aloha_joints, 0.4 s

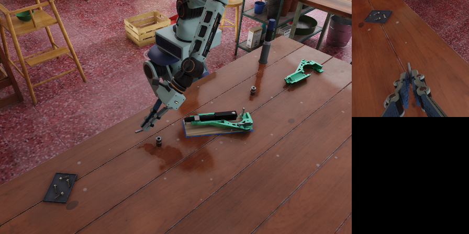R joints 15 46 -35 107 -47 21 112, 336 -503 67, -18 -66 -73, -96 27 -1, 8. Torso joints 280. Base. Camera 1044 -971 880, -56 48 -68, 66 76 0
[0.264, 0.806, -0.606, 1.867, -0.816, 0.361, 1.949, 0.06, 0.280, 0.000, 0.000, 0.000]

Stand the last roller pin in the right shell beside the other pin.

[0.401, 0.614, -0.343, 1.857, -0.572, 0.542, 1.747, 0.00, 0.280, 0.000, 0.000, 0.000]
